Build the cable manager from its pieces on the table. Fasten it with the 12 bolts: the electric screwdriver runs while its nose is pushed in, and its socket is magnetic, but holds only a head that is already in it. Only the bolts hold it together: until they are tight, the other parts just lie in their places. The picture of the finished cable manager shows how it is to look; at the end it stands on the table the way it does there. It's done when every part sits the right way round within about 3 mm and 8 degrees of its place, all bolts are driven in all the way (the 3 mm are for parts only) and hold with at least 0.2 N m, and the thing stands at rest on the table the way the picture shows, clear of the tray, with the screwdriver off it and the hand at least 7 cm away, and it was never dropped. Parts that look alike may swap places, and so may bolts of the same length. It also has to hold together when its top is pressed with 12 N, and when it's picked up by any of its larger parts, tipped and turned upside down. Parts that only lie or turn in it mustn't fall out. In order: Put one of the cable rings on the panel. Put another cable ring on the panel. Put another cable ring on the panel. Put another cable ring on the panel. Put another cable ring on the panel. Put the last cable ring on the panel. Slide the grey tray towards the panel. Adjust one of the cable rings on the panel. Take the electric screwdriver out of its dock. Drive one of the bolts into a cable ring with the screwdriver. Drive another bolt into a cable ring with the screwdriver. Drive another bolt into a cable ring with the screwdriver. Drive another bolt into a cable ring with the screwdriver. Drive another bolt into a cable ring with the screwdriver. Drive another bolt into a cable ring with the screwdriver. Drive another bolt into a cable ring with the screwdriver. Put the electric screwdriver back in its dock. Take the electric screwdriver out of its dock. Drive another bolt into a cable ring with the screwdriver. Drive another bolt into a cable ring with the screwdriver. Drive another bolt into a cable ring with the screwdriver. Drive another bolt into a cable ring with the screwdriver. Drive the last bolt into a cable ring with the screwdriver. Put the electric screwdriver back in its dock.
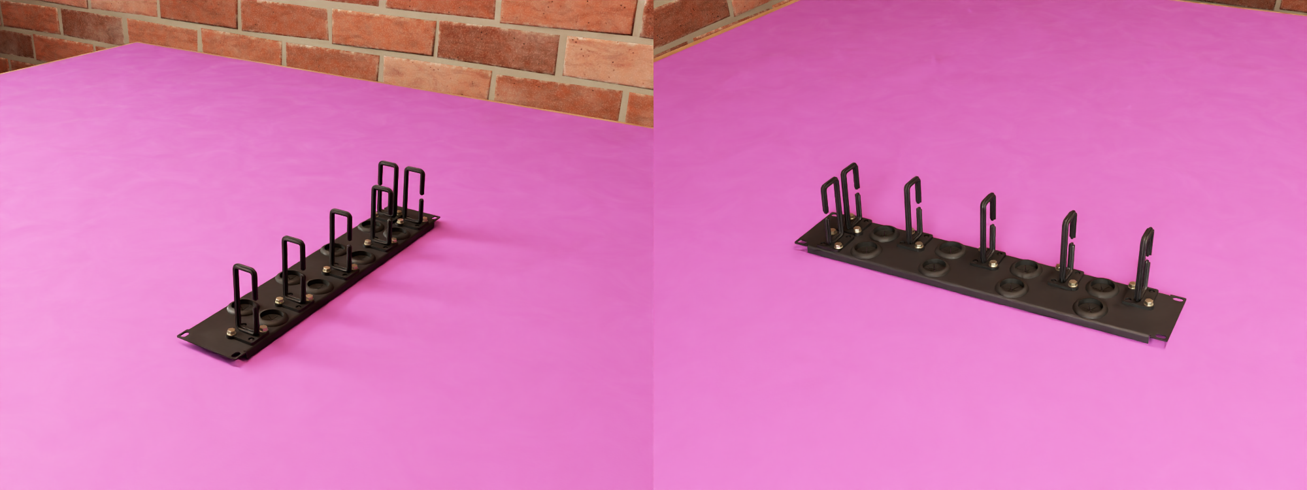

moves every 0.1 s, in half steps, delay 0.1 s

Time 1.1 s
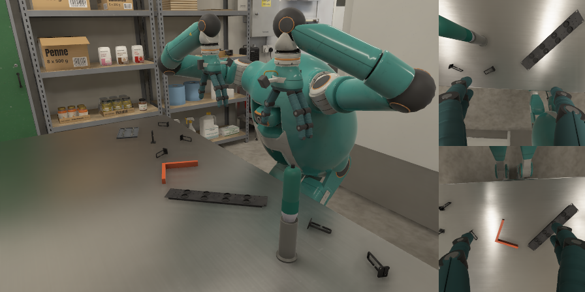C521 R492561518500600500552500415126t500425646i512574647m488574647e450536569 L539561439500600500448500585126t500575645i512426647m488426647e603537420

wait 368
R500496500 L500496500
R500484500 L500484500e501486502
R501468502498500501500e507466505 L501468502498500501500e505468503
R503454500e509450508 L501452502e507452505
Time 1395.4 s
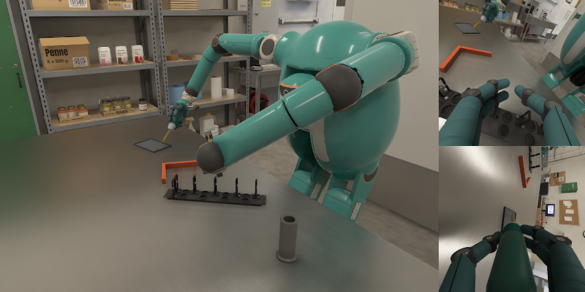C521 R446608601470542414485409460026t500478645i512521646m488521646e503523630 L499600466507547588597477504008t500513646i512488647m488488647e558533407

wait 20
Ri500480493
hold
R500500497
R499500486501502502500
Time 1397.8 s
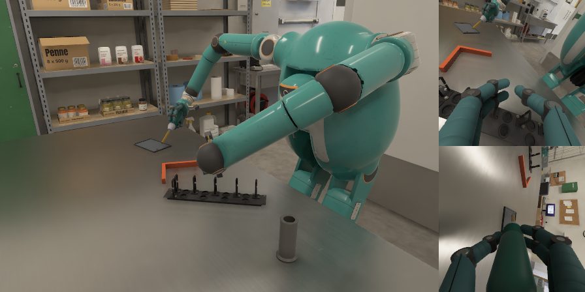C521 R446607601470542415485409460026t500478645i512521646m488521646e503522630 L499600466507547588597477505008t500513646i512488647m488488647e558533407

R495500475503502500500
R492500468504502499500
R492504468504502499500
R494508477
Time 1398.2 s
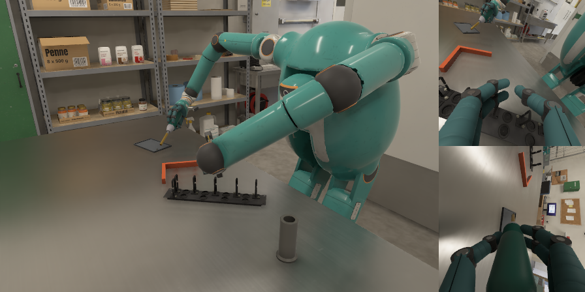C521 R445608597469544416485410459026t500478645i512521646m488521646e503521630 L499600466507547588597477505008t500513646i512488647m488488647e558533407

R494510487
R494508489
R495504488
R498502488
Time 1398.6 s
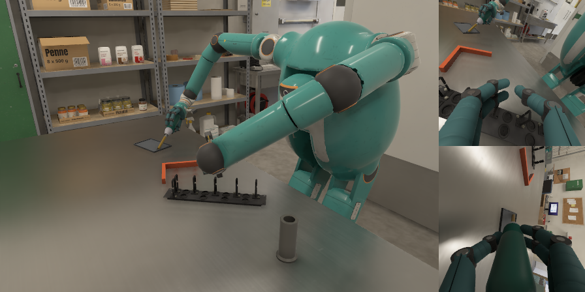C521 R443610593468545416484411458026t500478645i512521646m488521646e502522629 L499600466507547588597477505008t500513646i512488647m488488647e558533407

R501500489
R501500489
R501498489
R502500490
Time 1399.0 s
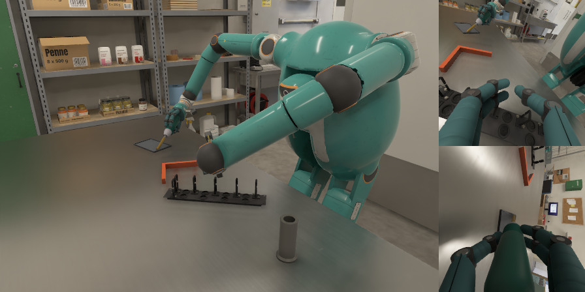C521 R443610590468544416484410458026t500478645i512521646m488521646e502522629 L499600466507547588597477505008t500513646i512488647m488488647e558533407

R501502492
R498502494
R496500498502498506500
R496500498508490519500
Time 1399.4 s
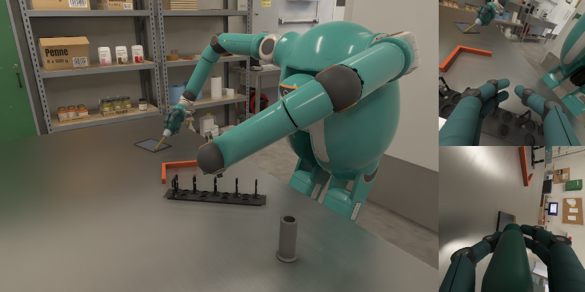C521 R443611588468544416485410458026t500477645i512521646m488521645e502522629 L499600466507547588597477505008t500513646i512488647m488488647e558533407

R499502498514482533500
R500502497518476547500
R500502497517478546500
R502498496507492515500
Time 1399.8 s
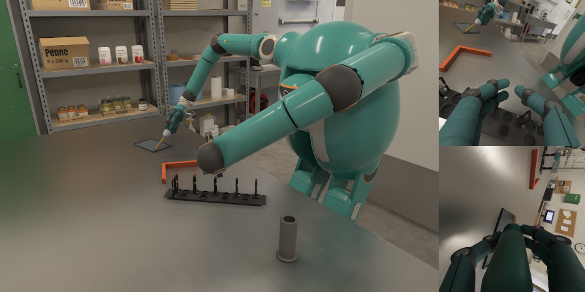C521 R442611589467544416510414451026t500477645i512521646m488521645e502523629 L499600466507547588597477505008t500513646i512488647m488488647e558533407

R502496499495510481500m500480493
R502494499483522454500
R502494499478530438500
R499496498478534433500
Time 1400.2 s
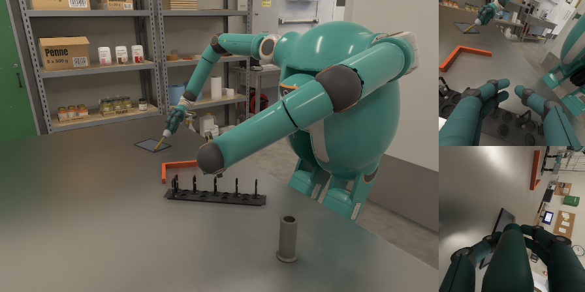C521 R443611588468544416495411455026t500477645i512521646m488521645e502522629 L499600466507547588597477505008t500513646i512488647m488488647e558533407

R497496500477532434500
R498498501477532434500
R498500501481526446500
R497502503492510478500
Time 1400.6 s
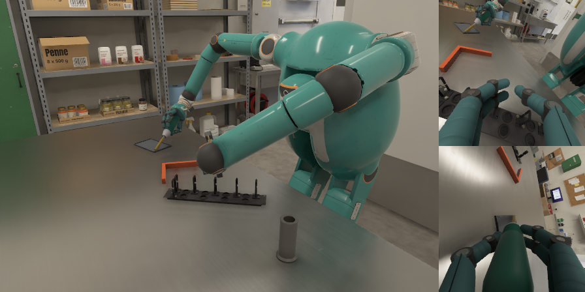C521 R442610588469545416450417475026t500477645i512521646m488521645e501522629 L499600466507547588597477505008t500513646i512488647m488488647e558533407

R497502503505494512500t500529487
R498502501517480543500
R501502502524470561500
R501502502526466566500e499500498
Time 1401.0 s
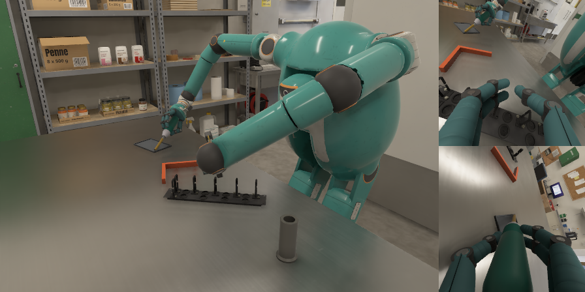C521 R442611588468545416453416473026t500477646i512521646m488521646e501523629 L499600466507547588597477505008t500513646i512488647m488488647e558533407

R503502500526464569500 Le500502500
R502500499527464571500t500529486
R504506502526466566500
R498492501520472556500
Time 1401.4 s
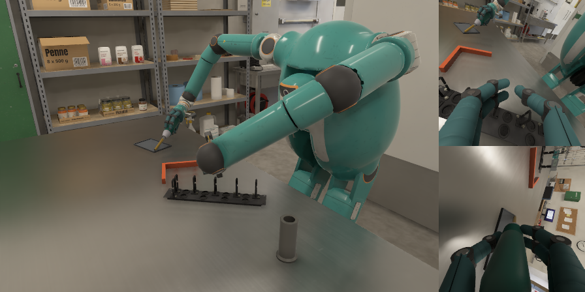C521 R442612588467544416515415449026t500477646i512521646m488521645e501523629 L499600466507547588597477504008t500513646i512488647m488488647e558533407

R500494503515482534500
R498486504503500503500
R496478508491514474500
R496470511482524450500
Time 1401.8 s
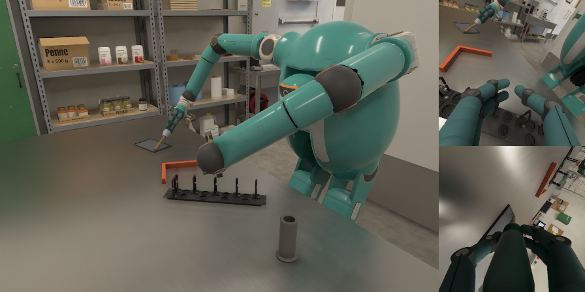C521 R442610589467544416535424446026t500478645i512521646m488521646e502522629 L499600466507547588597477505008t500513646i512488647m488488647e558533407

R497466513477530441500
R500470510481526448500
R501478507487518462500
R500488503492510481500
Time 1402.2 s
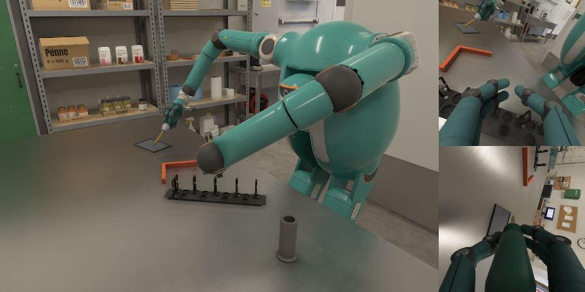C521 R441604591467544417494411455026t500478645i512521646m488521646e503517630 L499600466507547588597477505008t500513646i512488647m488488647e558533407

R498496501
hold
hold
hold
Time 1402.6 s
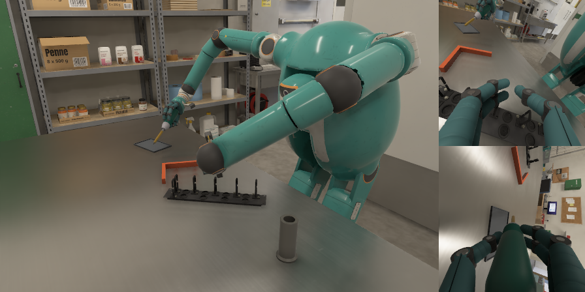C521 R441603592468544416484410459026t500478645i512521646m488521646e503517630 L499600466507547588597477505008t500513646i512488647m488488647e558533407

hold
hold
hold
hold
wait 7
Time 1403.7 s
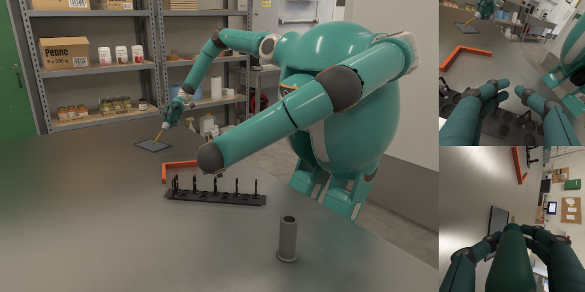C521 R441603592468544416485410458026t500478645i512521646m488521646e503517630 L499600466507547588597477505008t500513646i512488647m488488647e558533407

hold
hold
hold
hold
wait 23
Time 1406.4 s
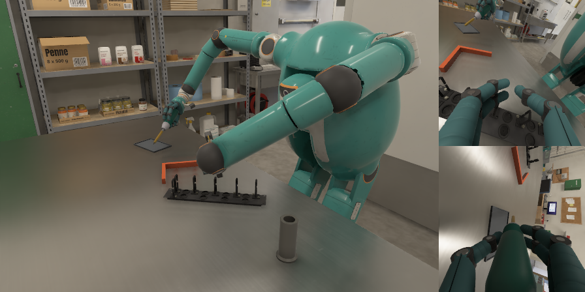C521 R441603592468544416485410458026t500478645i512521646m488521646e503517630 L499600466507547588597477505008t500513646i512488647m488488647e558533407

hold
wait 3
L500498497t500501500i500499500
L499496493
L499490486t500503500i500497500m500497500
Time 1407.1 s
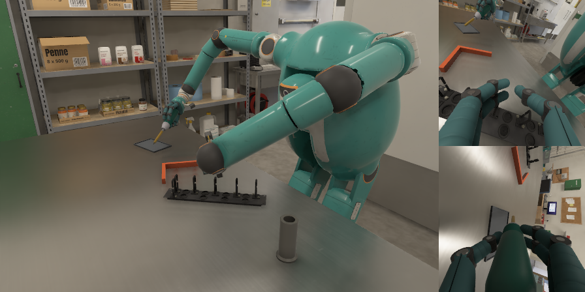C521 R441603592468544416485410458026t500478645i512521646m488521646e503517630 L499599465507547588597477504009t500514646i512488647m488488647e558533407

L498482476
L498474463501502502500t500505500i500495500m500495500
L503472453499504506500t500508500i500491500m500491500
Rm500480493 L514476445496508514500t500505500i500495500m500495500
